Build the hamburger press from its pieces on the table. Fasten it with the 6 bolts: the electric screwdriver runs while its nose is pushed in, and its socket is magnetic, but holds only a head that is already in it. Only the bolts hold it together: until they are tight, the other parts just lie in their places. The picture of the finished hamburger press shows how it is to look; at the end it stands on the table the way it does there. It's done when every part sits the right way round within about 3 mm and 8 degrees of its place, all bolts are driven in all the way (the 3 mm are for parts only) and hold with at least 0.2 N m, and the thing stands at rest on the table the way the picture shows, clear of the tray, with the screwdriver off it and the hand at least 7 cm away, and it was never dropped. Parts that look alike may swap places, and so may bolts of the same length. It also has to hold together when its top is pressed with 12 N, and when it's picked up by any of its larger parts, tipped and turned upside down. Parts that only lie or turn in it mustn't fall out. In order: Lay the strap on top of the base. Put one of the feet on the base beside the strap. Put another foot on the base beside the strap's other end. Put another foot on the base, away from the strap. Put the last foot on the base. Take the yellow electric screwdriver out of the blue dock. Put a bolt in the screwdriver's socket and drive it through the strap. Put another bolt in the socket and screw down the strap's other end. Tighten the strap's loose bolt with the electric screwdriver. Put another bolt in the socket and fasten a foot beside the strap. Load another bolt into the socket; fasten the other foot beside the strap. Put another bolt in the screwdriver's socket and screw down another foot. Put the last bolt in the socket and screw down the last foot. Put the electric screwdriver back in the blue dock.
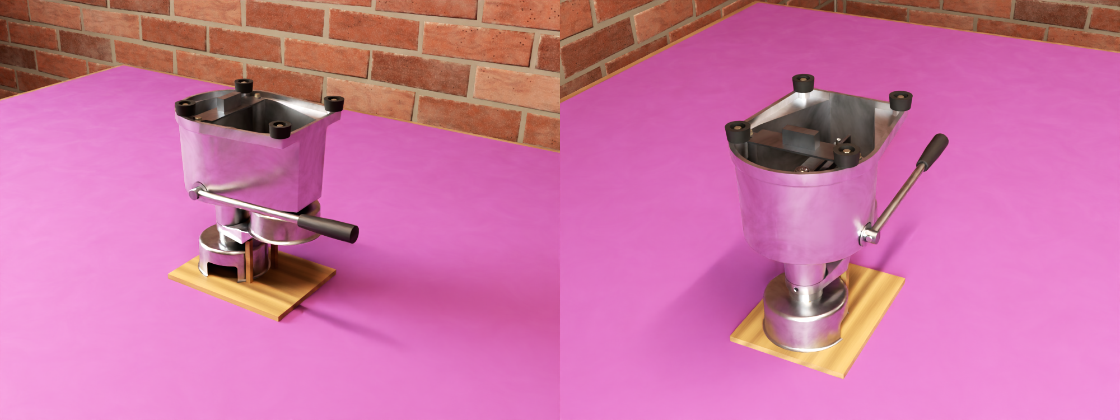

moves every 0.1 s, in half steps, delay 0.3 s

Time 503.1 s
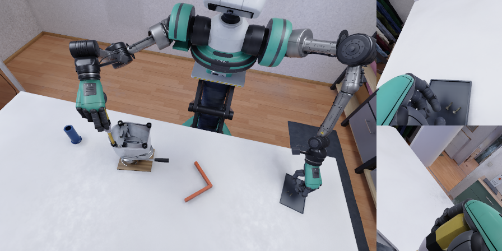C553 R441631351500599483523484404026t514524624i523565625m506564625r490544556l478542551e432637449 L625704329480598501484496599002t517465606i518441608m506457574r490460566l479461560e642586397

R498510499
hold
hold
hold
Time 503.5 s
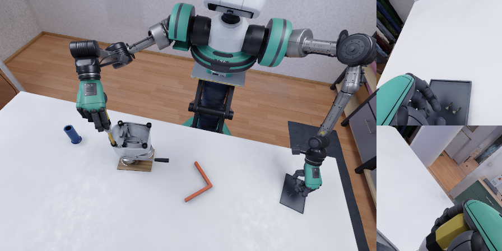C553 R442632351500599483523484404026t514524624i523565625m506564625r490544556l478542551e432637449 L625704329480598501484496599002t517465606i518441608m506457574r490460566l479461560e642586397

hold
R500510500
hold
hold
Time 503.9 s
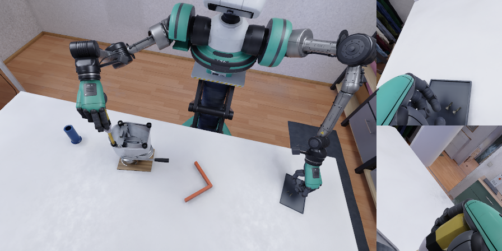C553 R441632351500599483523484404026t514524624i523565625m506564625r490544556l478542551e432637449 L625704329480598501484496599002t517465606i518441608m506457574r490460566l479461560e642586397

hold
R498510499
Rm500489496
hold
